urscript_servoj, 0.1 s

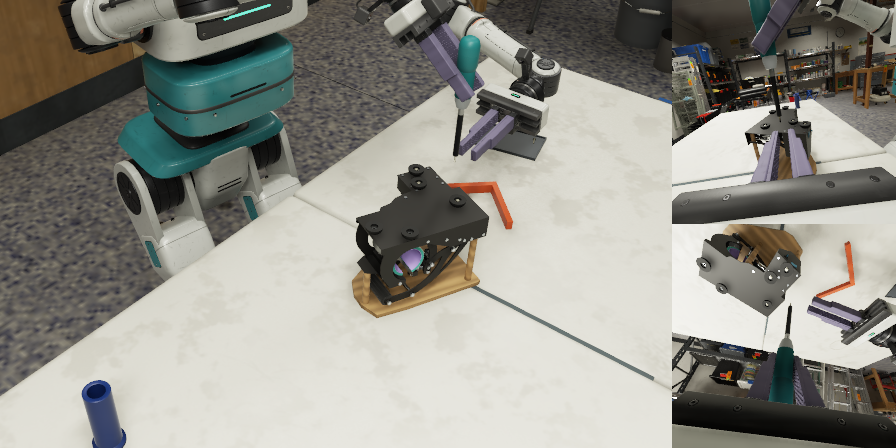R joints 116 -6 -93 83 -108 74 -103, 528 169 336, 67 22 -71, -32 95 0, 29. L joints 33 57 -36 77 145 -72 88, 503 225 180, 17 -97 -15, -99 -17 -1, 16. Torso joints 330. Base. Camera 1258 -737 971, -59 51 -63, 64 77 2
servoj([2.0182, -0.1108, -1.6311, 1.4509, -1.8806, 1.2830, -1.7925]) # right
rq_move(197) # right
servoj([0.5783, 0.9963, -0.6352, 1.3427, 2.5387, -1.2623, 1.5292]) # left
rq_move(223) # left
set_torso([0.330])
set_base([0.000, 0.000, 0.0000])

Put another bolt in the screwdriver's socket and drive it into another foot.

servoj([2.0220, -0.0322, -1.6579, 1.5056, -1.8898, 1.3195, -1.7323]) # right
rq_move(255) # right
servoj([0.5762, 1.0018, -0.6312, 1.3339, 2.5418, -1.2744, 1.5254]) # left
set_base([0.000, 0.000, -0.0005])
